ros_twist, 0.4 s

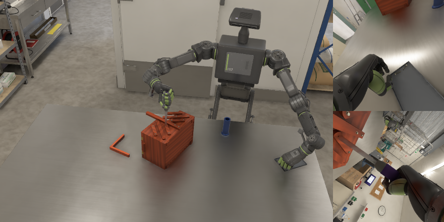R 706 -303 1125, 98 17 -12, -18 98 -9, 0, tips 35 63 103, 20 37 69, 6 36 68, -10 32 63, -22 37 54. L 593 342 782, -10 -5 -99, -49 87 0, 0, tips 18 -36 107, 19 -58 108, 6 -44 74, -10 -40 66, -21 -39 59. Base. Camera 1984 52 2090, -77 -21 -60, -27 96 1

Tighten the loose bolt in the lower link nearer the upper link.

right_twist: {linear: {x: 0.002, y: 0.000, z: -0.016}, angular: {x: 0.00, y: 0.00, z: 0.00}}
right_gripper: {position: 0.000}
right_thumb: {thumb_x: 0.000, thumb_y: 0.000, thumb_z: 0.000}
right_index: {index_x: 0.000, index_y: 0.000, index_z: 0.000}
right_middle: {middle_x: 0.000, middle_y: 0.000, middle_z: 0.000}
right_ring: {ring_x: 0.000, ring_y: 0.000, ring_z: 0.000}
right_little: {little_x: 0.000, little_y: 0.000, little_z: 0.000}
left_twist: {linear: {x: -0.001, y: 0.000, z: 0.001}, angular: {x: 0.00, y: 0.00, z: 0.00}}
left_gripper: {position: 0.000}
left_thumb: {thumb_x: 0.000, thumb_y: 0.000, thumb_z: 0.000}
left_index: {index_x: 0.000, index_y: 0.000, index_z: 0.000}
left_middle: {middle_x: 0.000, middle_y: 0.000, middle_z: 0.000}
left_ring: {ring_x: 0.000, ring_y: 0.000, ring_z: 0.000}
left_little: {little_x: 0.000, little_y: 0.000, little_z: 0.000}
cmd_vel: {linear: {x: 0.000, y: 0.000}, angular: {z: 0.000}}
